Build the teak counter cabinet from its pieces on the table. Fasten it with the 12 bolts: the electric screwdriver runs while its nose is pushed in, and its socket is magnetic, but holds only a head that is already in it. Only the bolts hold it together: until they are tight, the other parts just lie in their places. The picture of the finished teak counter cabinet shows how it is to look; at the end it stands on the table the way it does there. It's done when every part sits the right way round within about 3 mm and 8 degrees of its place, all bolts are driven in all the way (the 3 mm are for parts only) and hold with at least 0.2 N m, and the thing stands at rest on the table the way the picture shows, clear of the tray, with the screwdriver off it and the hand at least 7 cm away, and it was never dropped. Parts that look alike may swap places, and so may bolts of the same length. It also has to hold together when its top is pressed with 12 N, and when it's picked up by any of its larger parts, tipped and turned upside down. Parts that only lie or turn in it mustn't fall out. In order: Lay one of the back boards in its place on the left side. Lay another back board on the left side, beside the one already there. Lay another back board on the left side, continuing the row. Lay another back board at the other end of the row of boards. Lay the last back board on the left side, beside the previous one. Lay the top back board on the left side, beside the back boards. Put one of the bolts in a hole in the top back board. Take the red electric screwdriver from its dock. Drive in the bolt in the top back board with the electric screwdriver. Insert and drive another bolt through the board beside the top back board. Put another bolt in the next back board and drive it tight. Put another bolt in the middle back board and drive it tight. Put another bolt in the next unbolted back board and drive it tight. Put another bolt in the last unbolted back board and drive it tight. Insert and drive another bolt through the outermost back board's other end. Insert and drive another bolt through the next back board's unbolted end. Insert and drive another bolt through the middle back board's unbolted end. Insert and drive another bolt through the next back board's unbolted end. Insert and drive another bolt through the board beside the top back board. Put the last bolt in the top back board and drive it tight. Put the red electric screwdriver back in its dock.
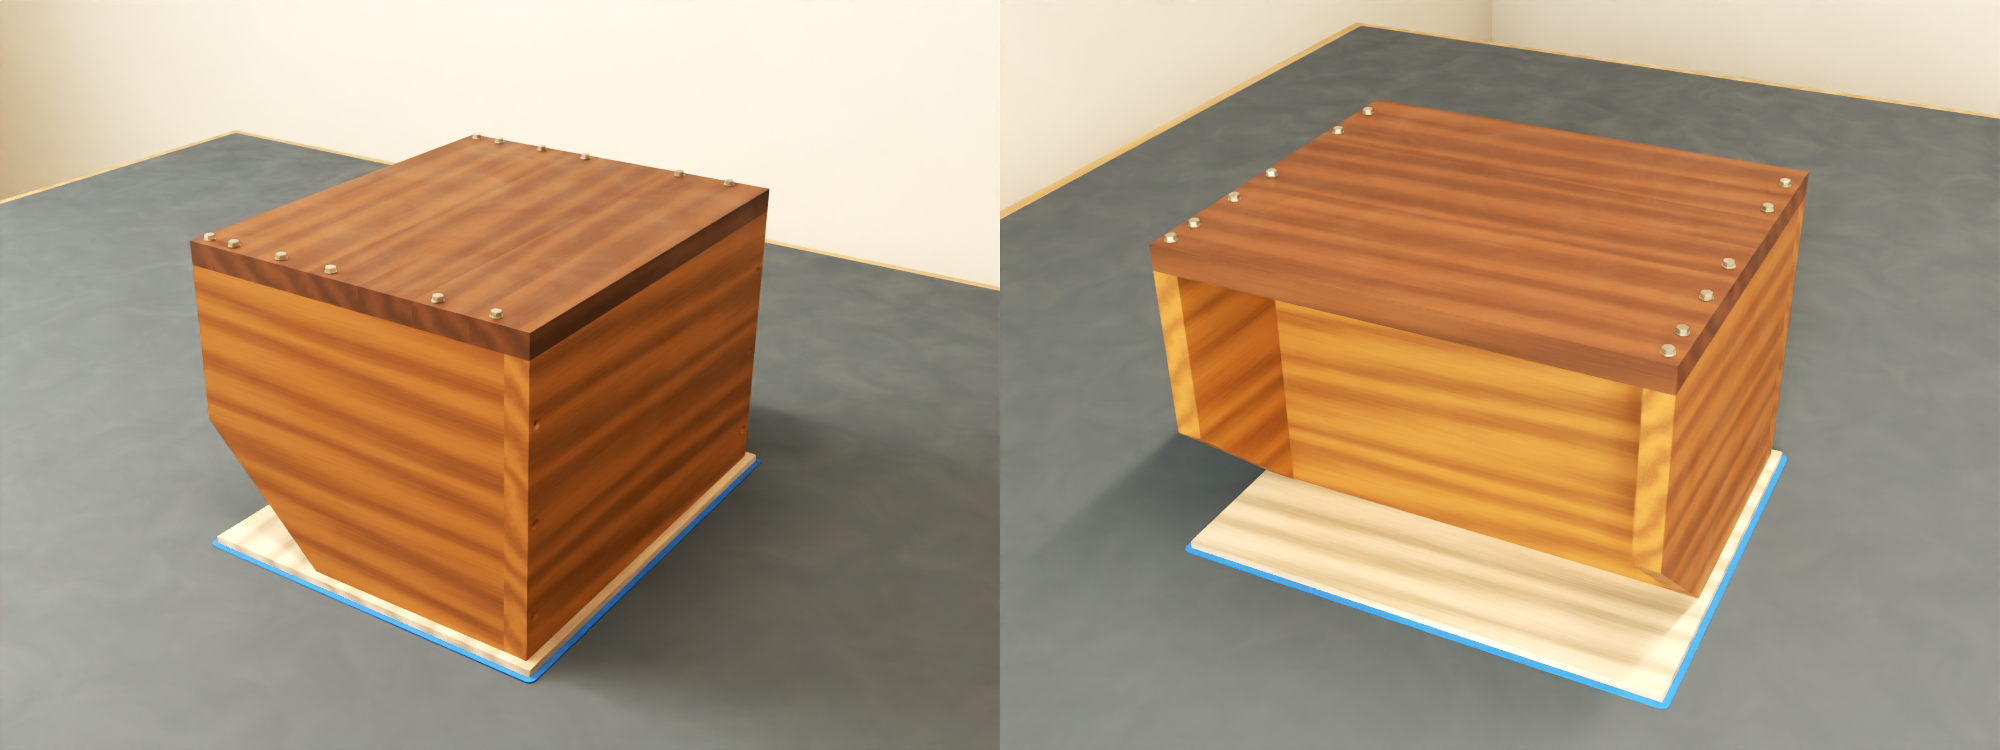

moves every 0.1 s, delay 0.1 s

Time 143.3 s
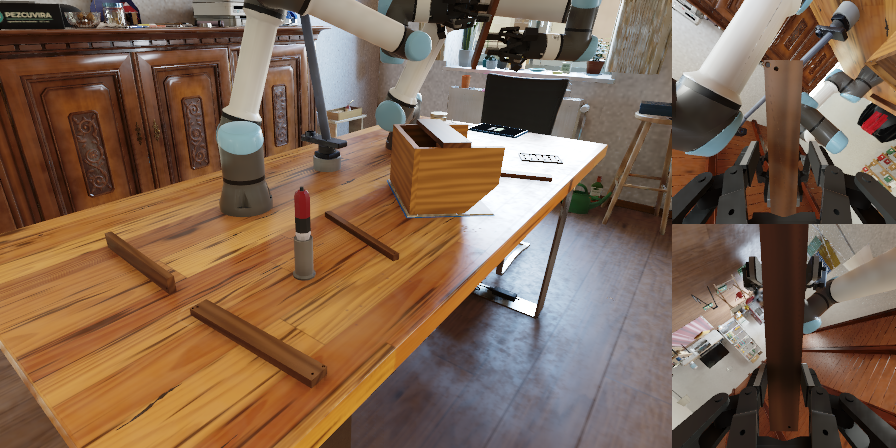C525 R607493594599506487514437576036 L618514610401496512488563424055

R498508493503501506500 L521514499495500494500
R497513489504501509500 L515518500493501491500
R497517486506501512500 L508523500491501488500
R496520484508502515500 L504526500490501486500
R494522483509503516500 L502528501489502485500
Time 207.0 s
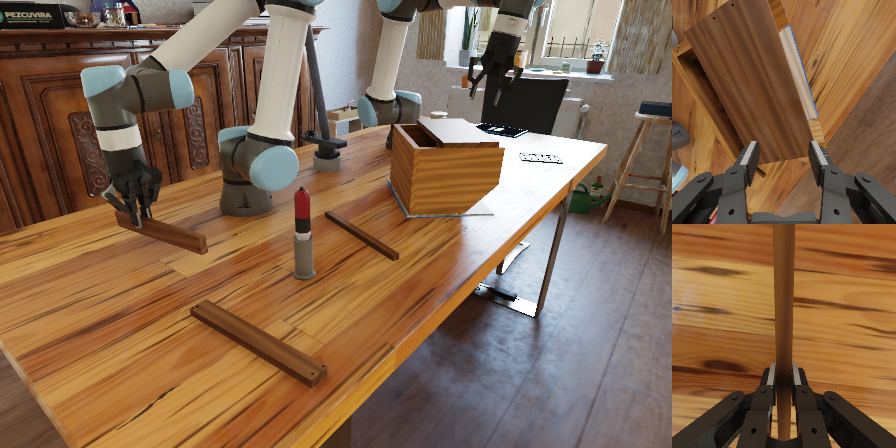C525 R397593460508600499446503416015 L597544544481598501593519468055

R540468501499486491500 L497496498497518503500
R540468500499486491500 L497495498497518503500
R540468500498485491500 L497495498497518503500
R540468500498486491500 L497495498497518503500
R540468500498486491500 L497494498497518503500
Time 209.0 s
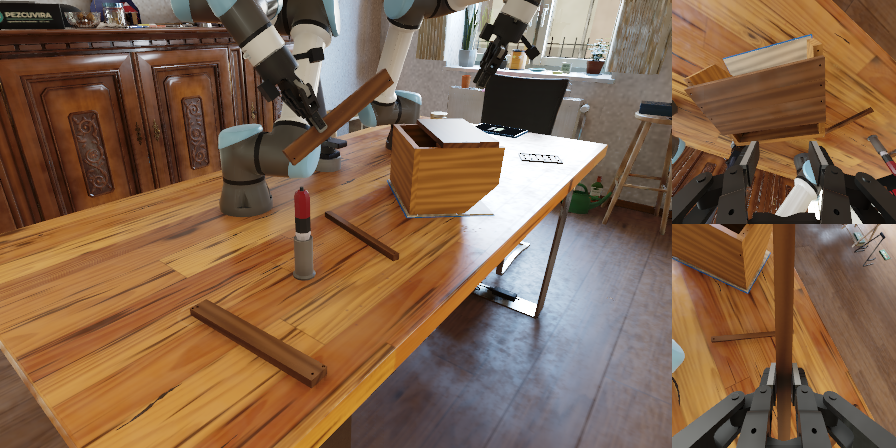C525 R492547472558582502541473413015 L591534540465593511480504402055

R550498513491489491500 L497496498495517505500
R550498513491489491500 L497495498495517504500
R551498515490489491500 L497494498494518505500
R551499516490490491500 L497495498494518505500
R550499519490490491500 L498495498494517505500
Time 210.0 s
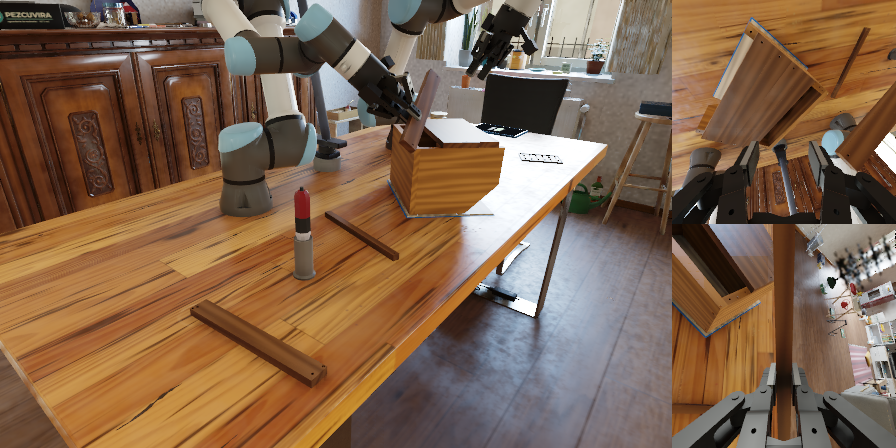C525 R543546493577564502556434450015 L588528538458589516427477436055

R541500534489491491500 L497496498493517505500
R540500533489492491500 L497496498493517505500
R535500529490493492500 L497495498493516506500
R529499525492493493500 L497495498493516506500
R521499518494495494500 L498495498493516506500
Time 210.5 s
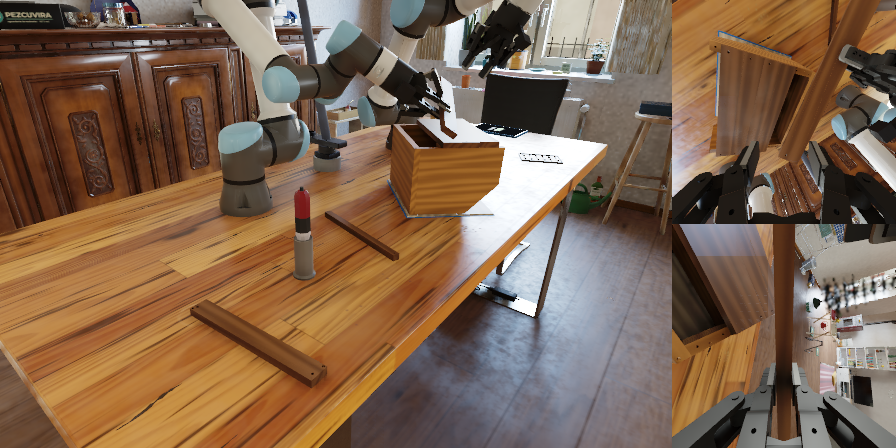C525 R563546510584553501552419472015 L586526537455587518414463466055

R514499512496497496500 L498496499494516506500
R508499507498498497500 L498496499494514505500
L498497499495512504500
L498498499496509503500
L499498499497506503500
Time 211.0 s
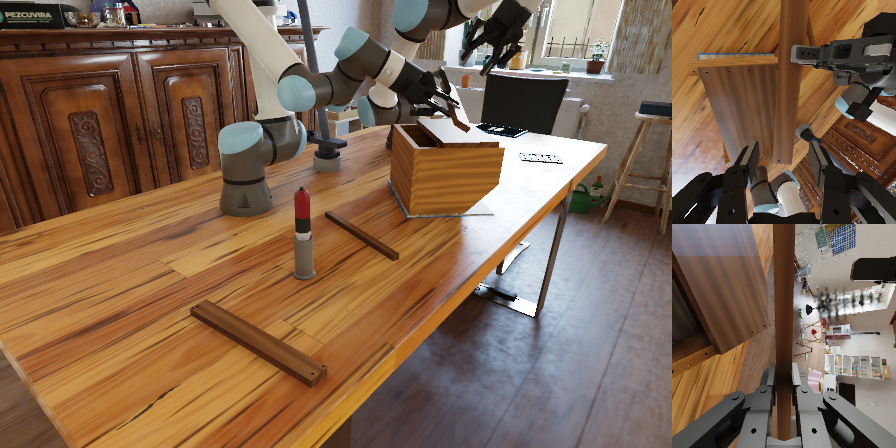C525 R569546514587549502548415479015 L585524536452585521412453493055

L499498500499503502500
hold
hold
hold
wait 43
L499503500500500500503
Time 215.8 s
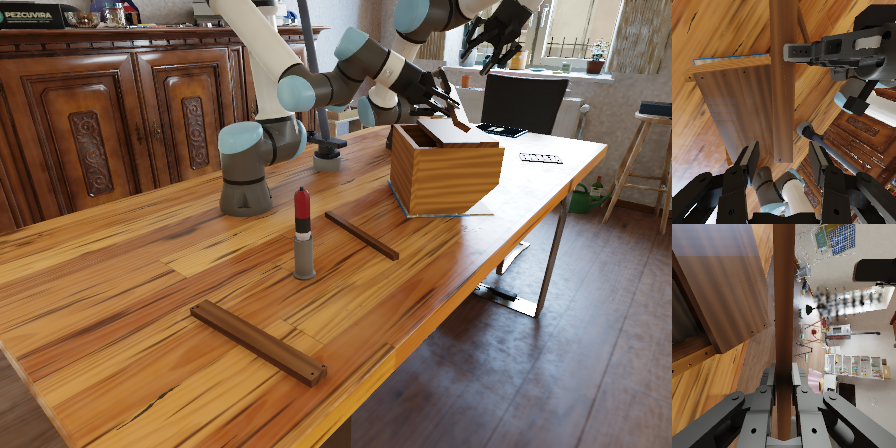C525 R569546514587549503548415479015 L585523536451585521413451498055

L496507501500500500503
L492514502500500499503
L488520504500500499496
L486524505
L487523505499500500500
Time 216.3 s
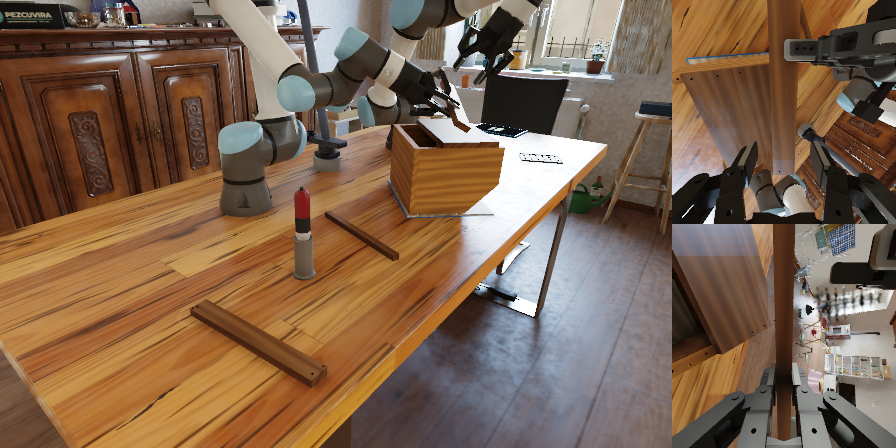C525 R569546514587549503548415479015 L581530537452585522413451498058

L489520505499500500505
L492516504
L494511503
L496506502
L497503502
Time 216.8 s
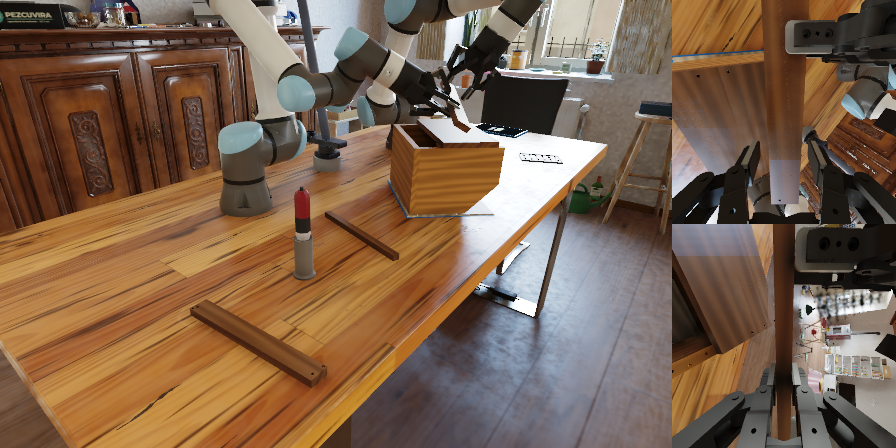C525 R569546514587549503548415479015 L576539539451585521413451498053

hold
hold
hold
L501500500500500500460
L500500500500500500460
L500500500500500500460
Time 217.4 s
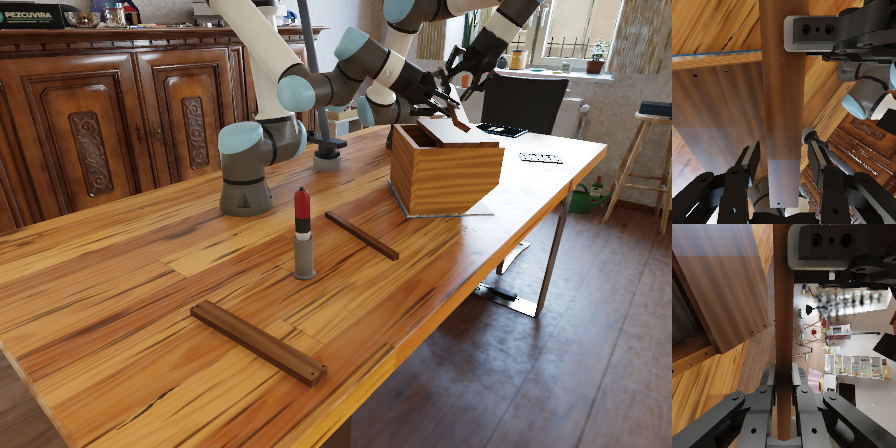C525 R569546514587549503548415479015 L576540540452585521413451498050

L500500500500500500490
R501500500 L500500500500500500490
L500500500500500500490
hold
L499500500
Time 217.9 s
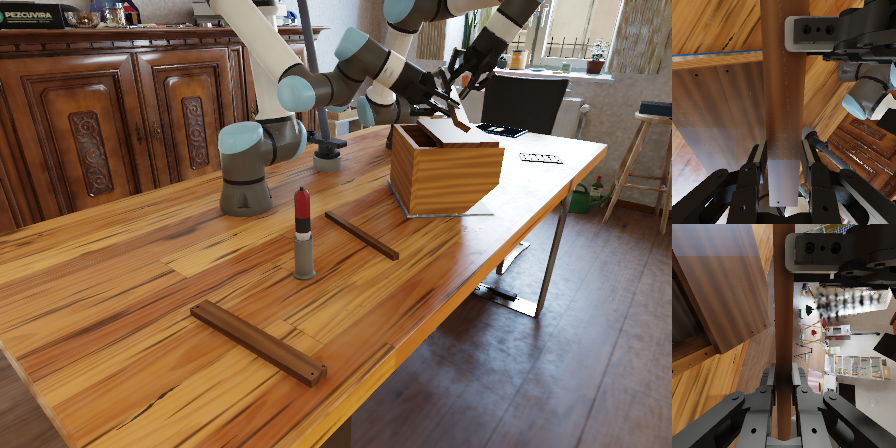C525 R569546514587549503548415479015 L576540540452585521413451498036

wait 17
R500500500500500500519
hold
hold
hold
R499499500
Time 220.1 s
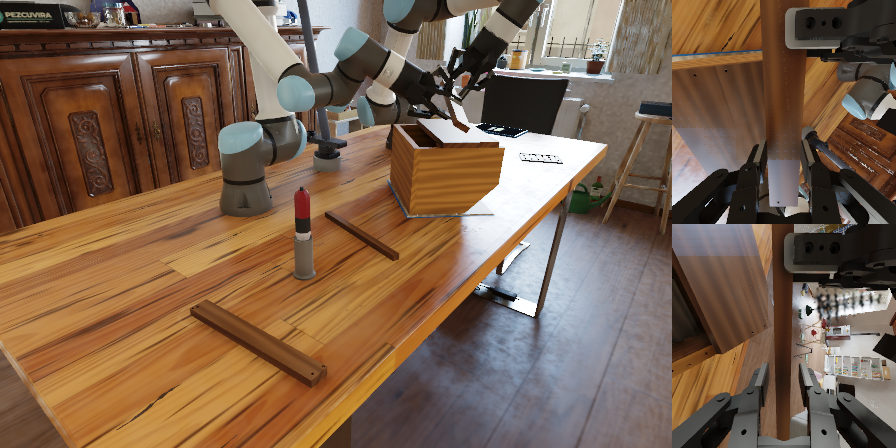C525 R569546514587549503548415479034 L575540540452585521413451498036

R495497499
R490494499
R485491499
R480490497501501501522 L500500501500500499500
R475491492503502503500 L498501503499500497500
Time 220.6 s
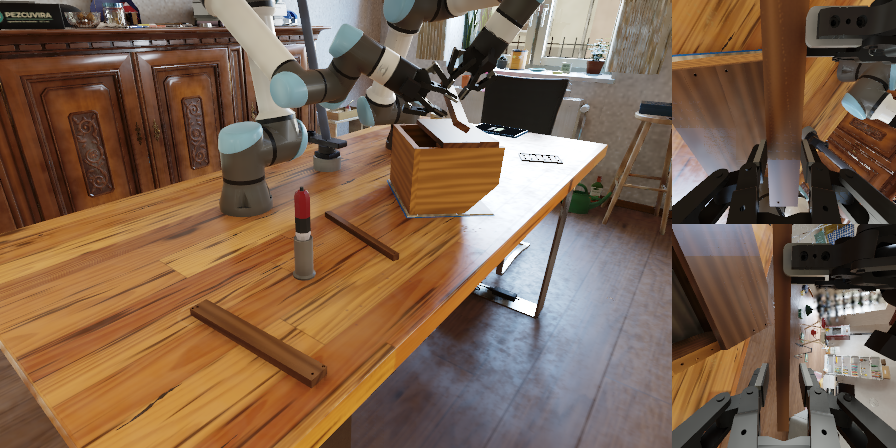C525 R566544514587549503548415479034 L576540540452585521413451498036

R471494485505504504500 L495503507498499495500
R471500478508506506500 L493505511498499493500
R473507472510507507500 L491507516497499490500
R475513467512508509500 L489509519496499486500
R476515464512509510500 L487510522495499484500
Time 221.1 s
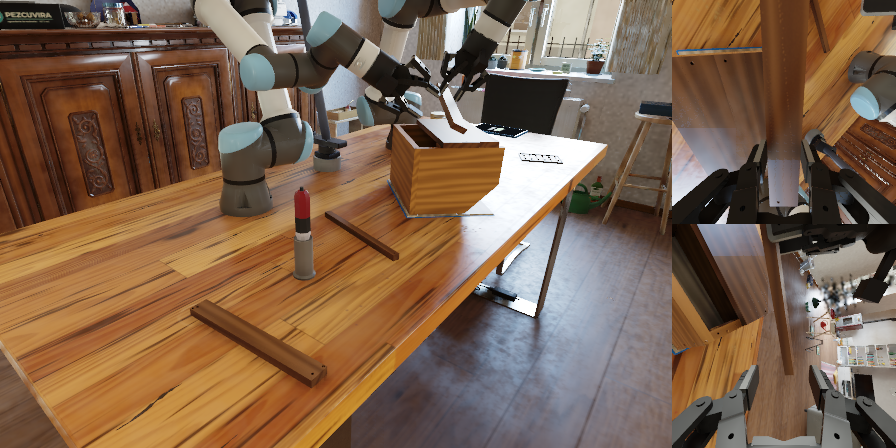C525 R552542506584554502551421468056 L573542543459589519409458498036

R476515462512510510500 L486512524495498483500
R476516461513511510500 L485513525495498482500
R477517462512512510500 L485513525495498482500
R477517462512512510500 L485513525495498483500
R477516462511512510500 L486513524495498483500
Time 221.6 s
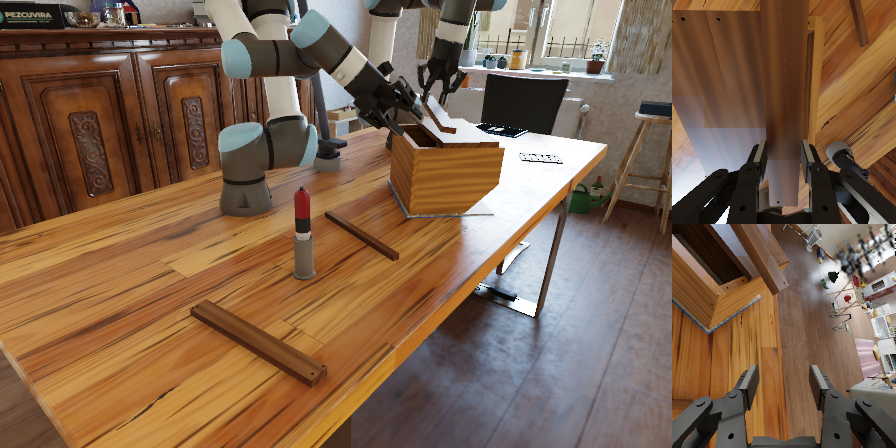C525 R537551485574567502554442439056 L565549557488599510401489497036

R477517462510513510500 L488514521495499485500
R476517460510513510500 L490514519496499487500
R476516461510513510500 L493514515497499491500
R476516461510514510500 L494513510498499494500
R477516462509514510500 L495511506499500496500
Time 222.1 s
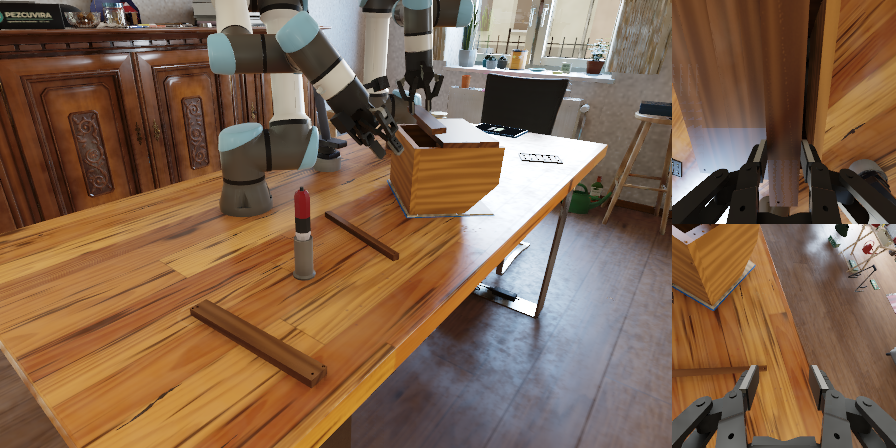C525 R524559464562579502545466418056 L560557568513599503401513494036

R478517462508514510500 L498508503
R478517462508515510500 L500505501
R475518461508515510500
R475517462507515509500
R476517462506515509500
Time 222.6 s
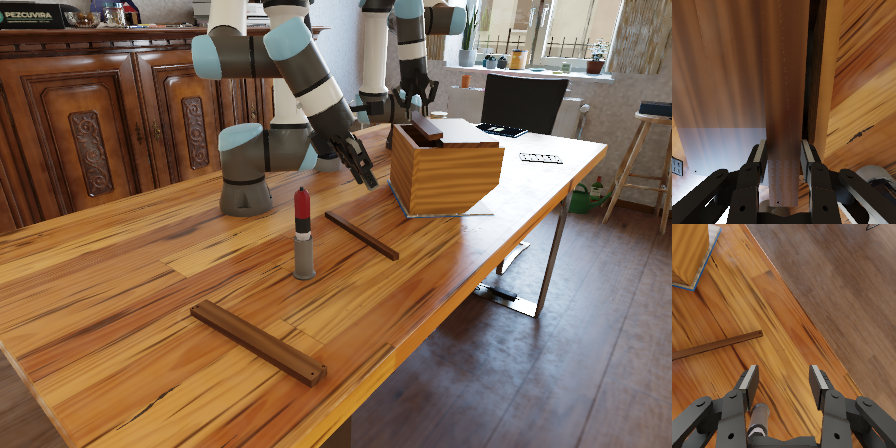C525 R513567445549587501528486405056 L559561569516599502402516493036

R477517462505515510500 L499500500
R477518462505516510500
R478518463505516509500 L500500500
R477517462504516509500
R477516462503516510500
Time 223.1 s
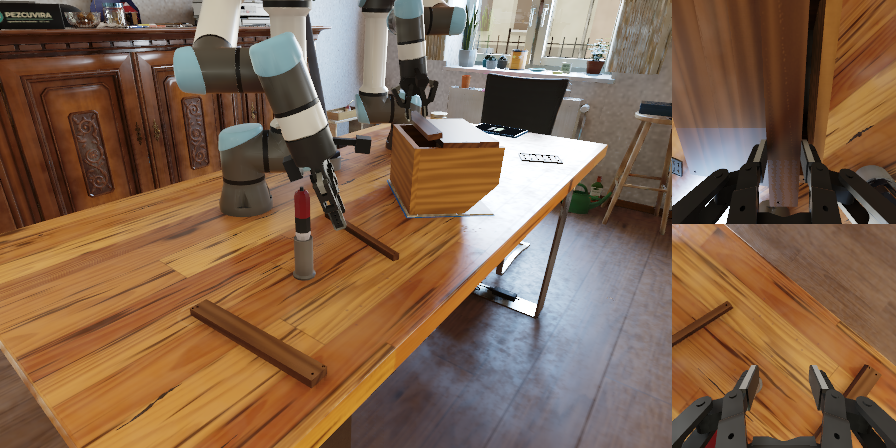C525 R499578423533595501498502400056 L558561569516599502402516493036

R478515463503516509500
R477516463503516509500
R476516463502517509500
R476515463501517509500
R477515463501516509500
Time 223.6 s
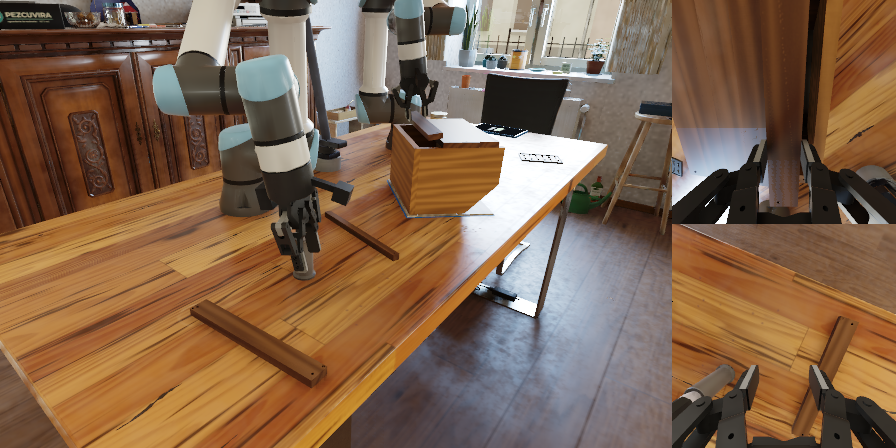C525 R485586402517599500467506406056 L558561569516599502402516493036

R479515465501515509500
R481513470500513508500
R485509476499510506500
R491506483499507504500
R495505489500505503500
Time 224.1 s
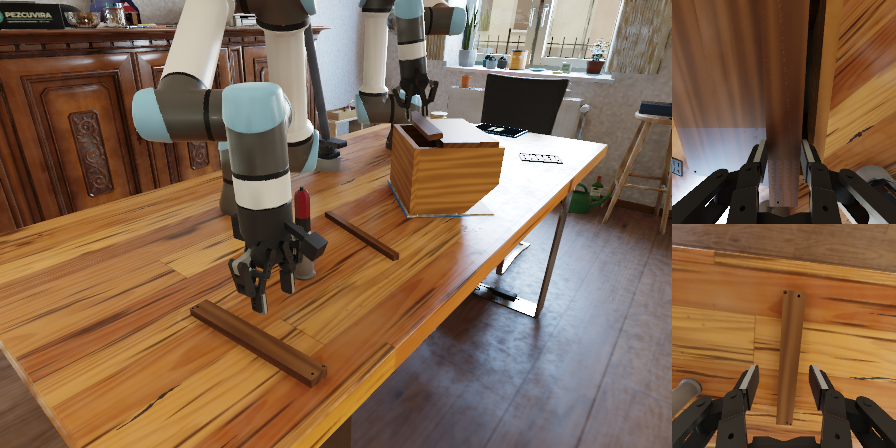C525 R475593386503600500445502417056 L558561569516599502402516493036

R498502495
hold
hold
R500500500
hold
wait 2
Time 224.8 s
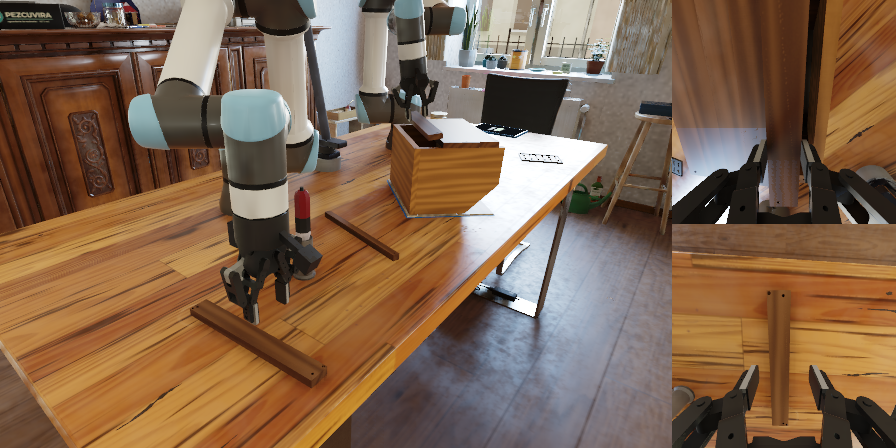C525 R473595382500600500440500420056 L558561569516599502402516493036

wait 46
L500501500
L500502499
L500504499
L500505500
L500505501499499500500
L500504500
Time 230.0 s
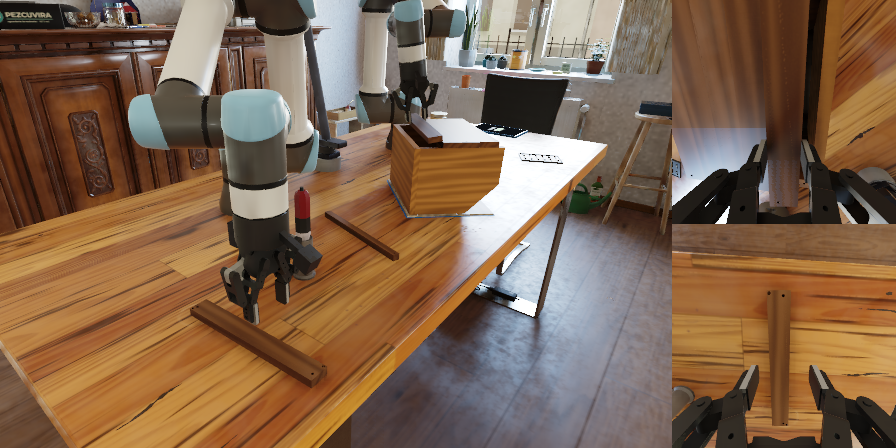C525 R473595382500600500440500420056 L558563569516599502402516493036

L501505500
L501505500
L501504500
L500503500
L500503500
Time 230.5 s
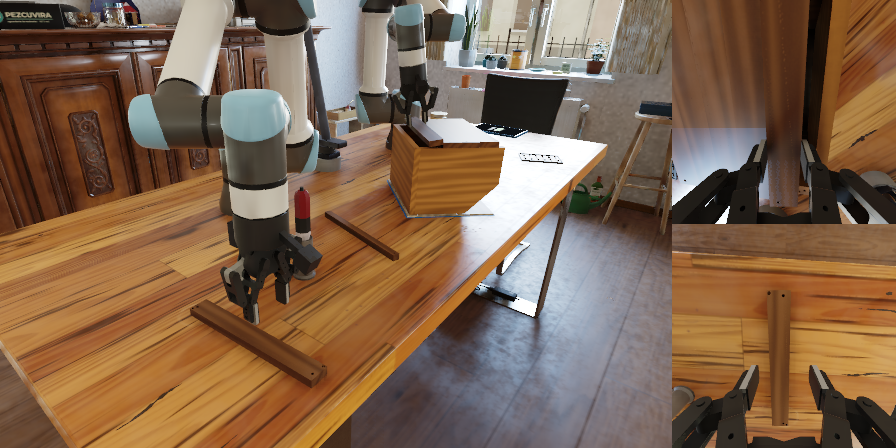C525 R473595382500600500440500420056 L559565569516599501402516493036

L500502500
hold
L500501500
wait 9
L501501500
hold
hold
L501501500500500501500
hold
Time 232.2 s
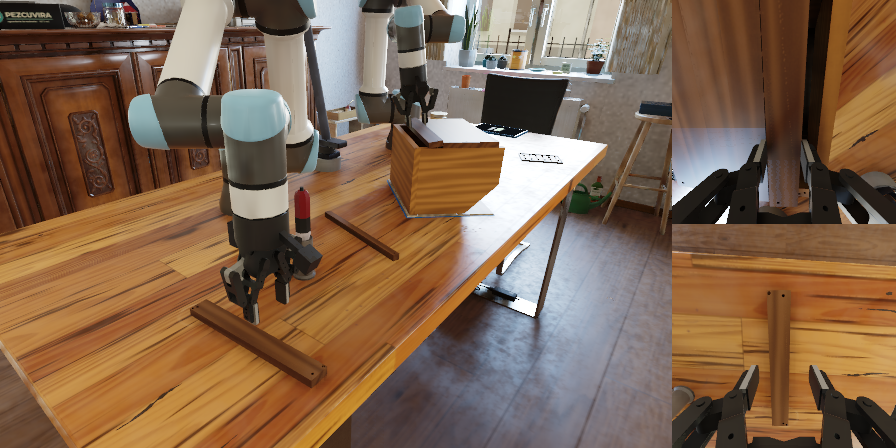C525 R473595382500600500440500420056 L559566569516599501402516493036

L501501500500500500500
hold
hold
hold
hold
hold
hold
L501501501
hold
hold
L500502501
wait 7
L501502501500500500515
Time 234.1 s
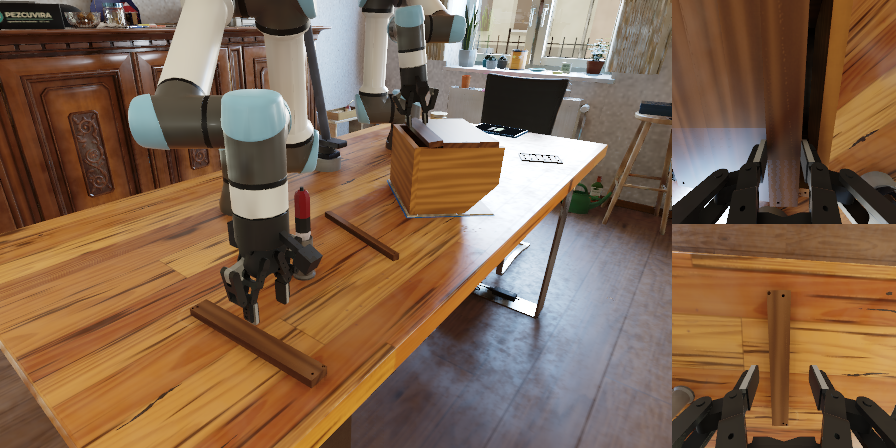C525 R473595382500600500440500420056 L559566569516599501402516493036

L501502501500500500510
L500501501
hold
hold
L500498500
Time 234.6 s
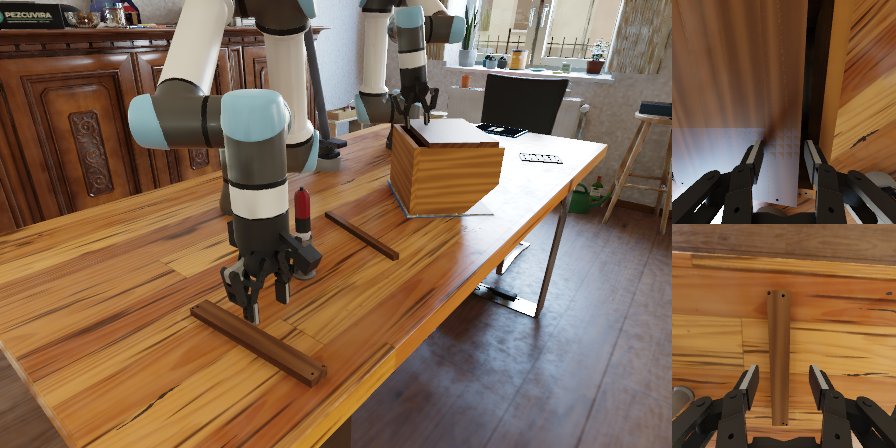C525 R473595382500600500440500420056 L559567570516599501402516493046

L500495500500500500509
L500487500
L500479500
L500471500
L499467500
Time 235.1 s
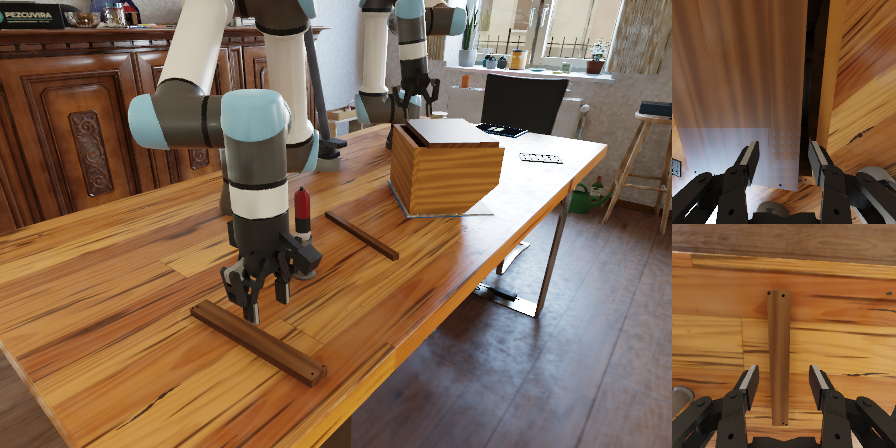C525 R473595382500600500440500420056 L559560570516599501402516493055

L500470500
L500478500
L501488500
hold
hold
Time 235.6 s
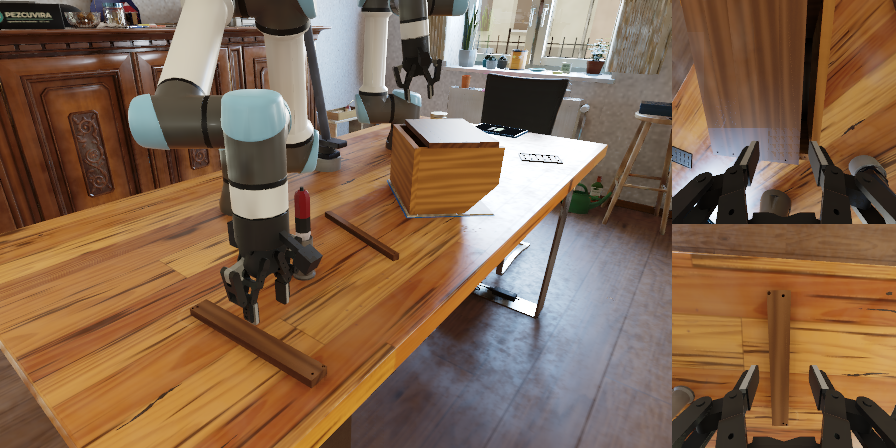C525 R473595382500600500440500420056 L559548570516599501402516493055

hold
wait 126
R500500500500500500476
R501504502
R502509503
R502517506
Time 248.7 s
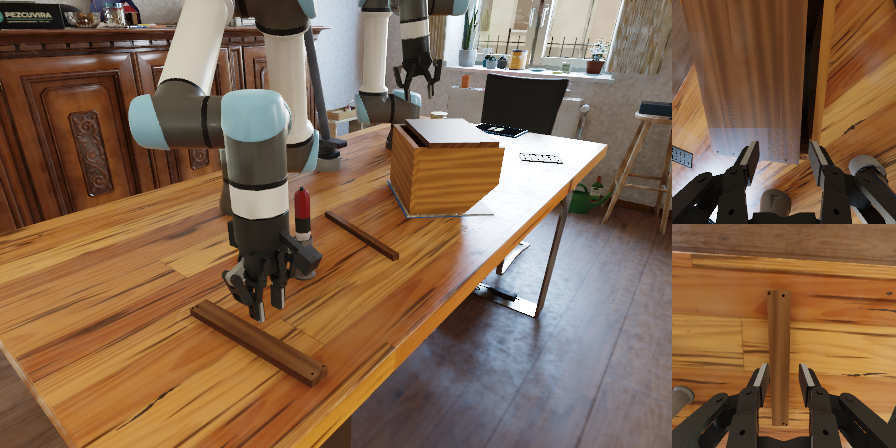C525 R473595383500600500440500420031 L559548570516599501402516493055

R501523508
R502524507
R502523505
R501519503
R501514502
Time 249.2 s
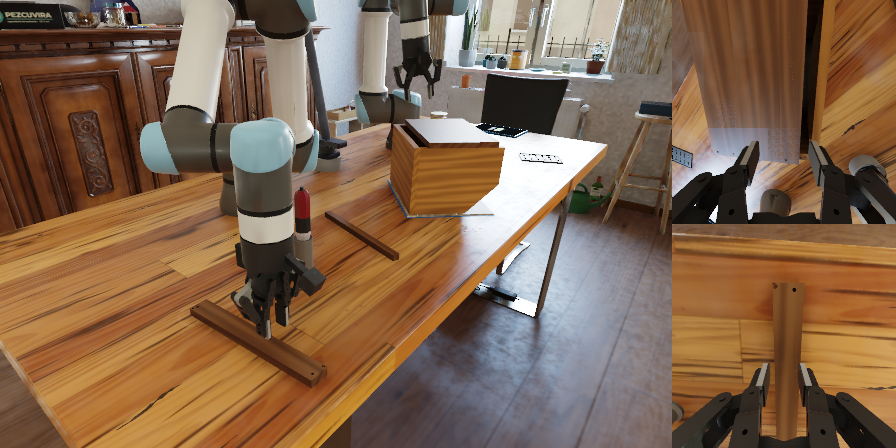C525 R474606386500600500440500420032 L559548570516599501402516493055

R501509501
R500507501
hold
hold
R500500500499500499468
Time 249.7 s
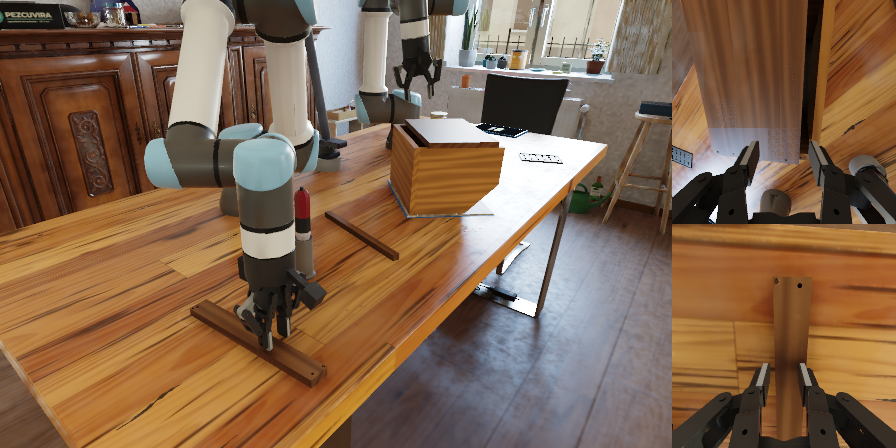C525 R474611386500600500440500420032 L559548570516599501402516493055

hold
R500500500500500500500
hold
hold
hold
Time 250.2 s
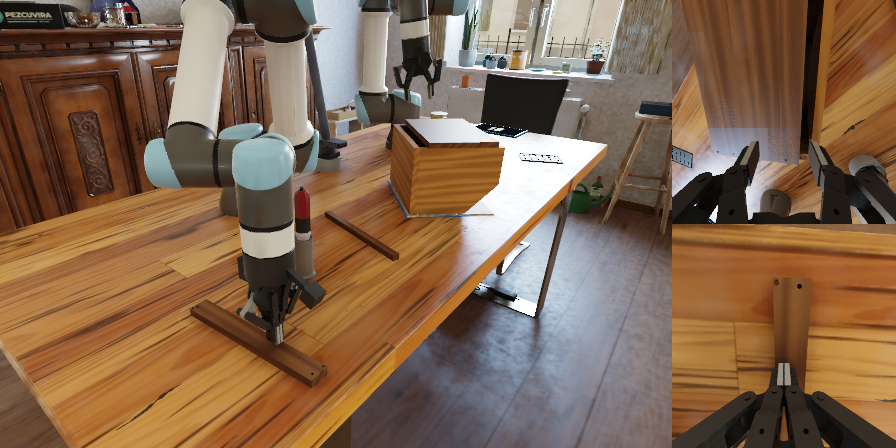C525 R474611386501600500440500420000 L559548570516599501402516493055

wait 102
R500499500500500500540
R499493498500500500540
R499484496500500500540
R498473494500500500521
R497467494
R497469493
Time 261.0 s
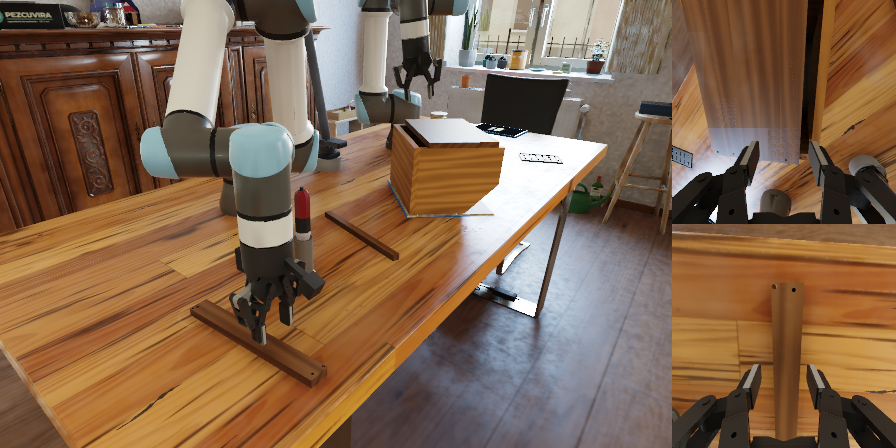C525 R474605385501600500440500420056 L559548570516599501402516493055

R499477495
R500488497
R500495499
hold
hold
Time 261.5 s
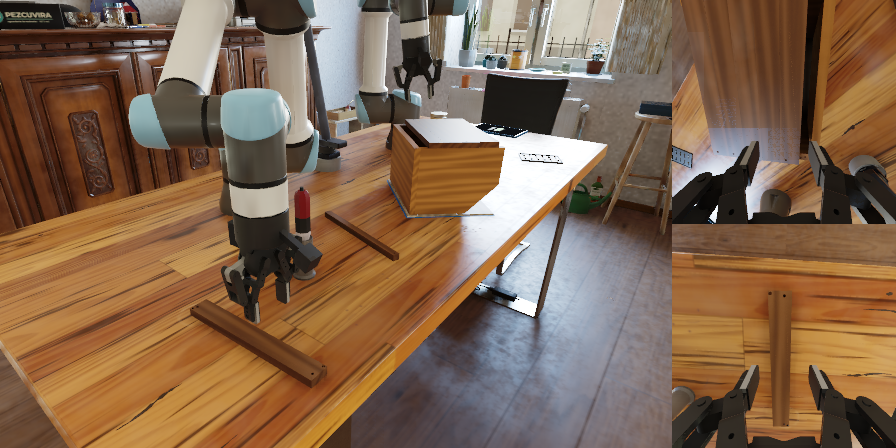C525 R473595383501600500440500420055 L559548570516599501402516493055

R500501500
hold
hold
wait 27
R500500500500500500476
R500503501
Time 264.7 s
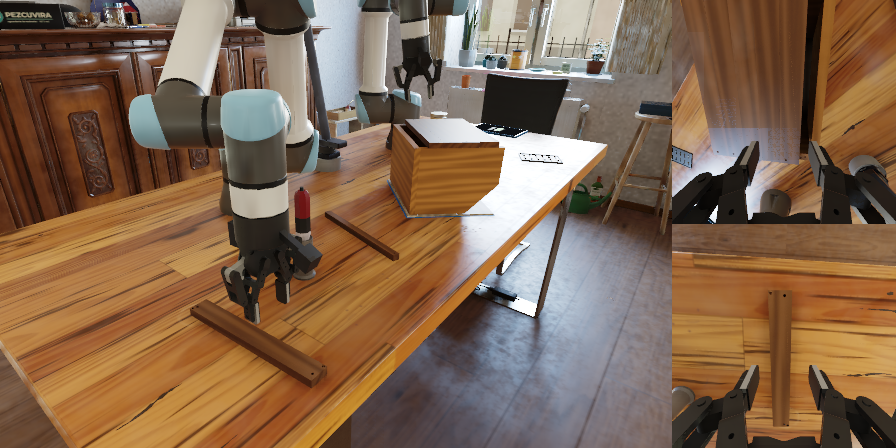C525 R473595383501600500440500420055 L559548570516599501402516493055

R501507502
R502515505
R503521507
R502524507
R501524506
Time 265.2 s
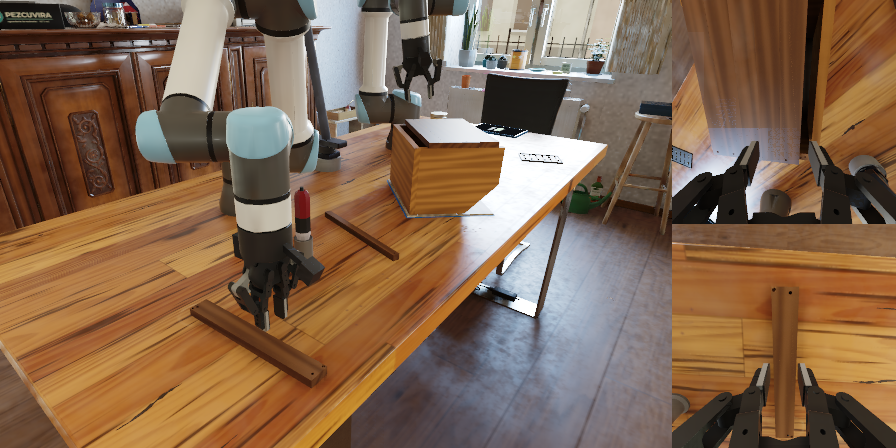C525 R474602385501600500440500420031 L559548570516599501402516493055

R500520504
R500515501
R500510500
R500506500
R500503500
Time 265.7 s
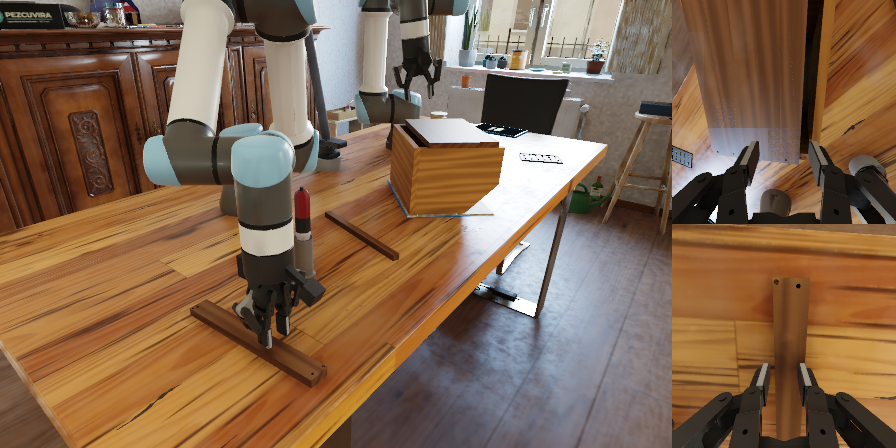C525 R474611386501600500440500420031 L559548570516599501402516493055

hold
hold
R500500500500500500469
hold
hold
hold
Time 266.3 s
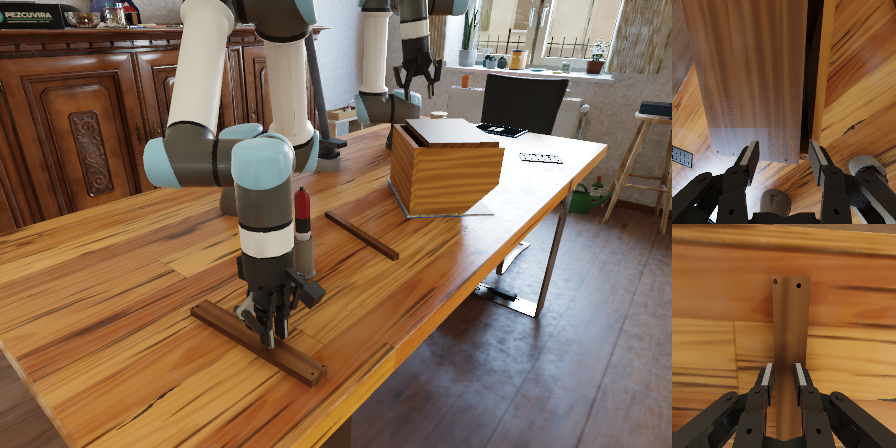C525 R474611386501600500440500420023 L559548570516599501402516493055

hold
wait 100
R500499500500500500540
R496497502500500500540
R491493505500500500540
R484488509500500500524
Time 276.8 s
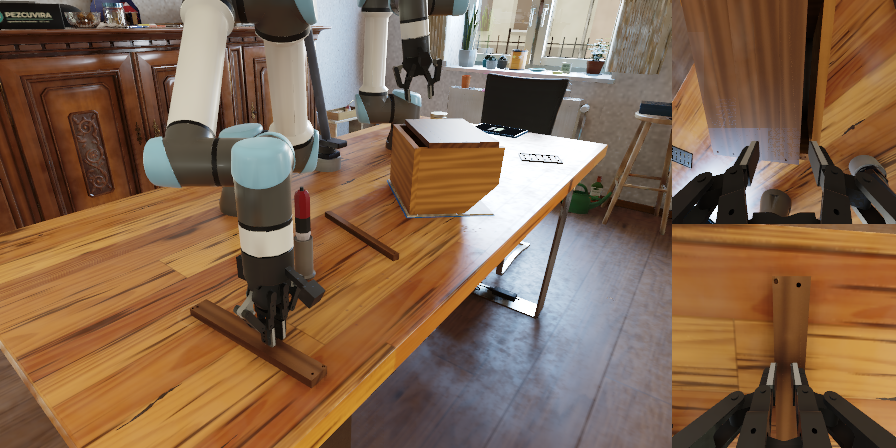C525 R473611387501600500440500420031 L559548570516599501402516493055

R477482512
R473477515
R469474517
R471475518501501501500
R472477517
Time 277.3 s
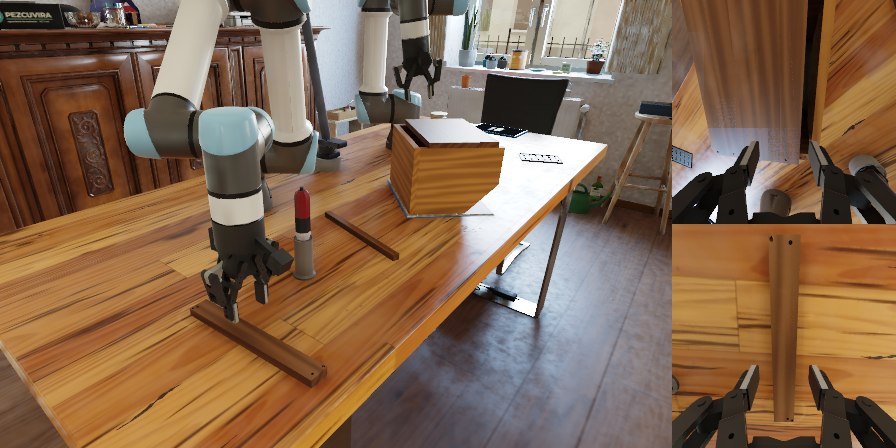C525 R461601394501600499440500420055 L559548570516599501402516493055

R479483512
R486489508
R492494504500500500500
hold
hold
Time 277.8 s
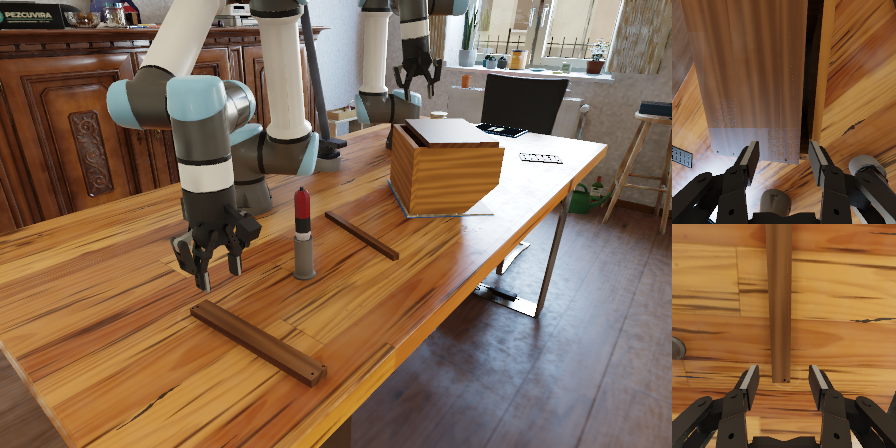C525 R451592400500600499439500421055 L559548570516599501402516493055

hold
hold
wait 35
R500500500500500500503
R503501498
R506504496500500500495
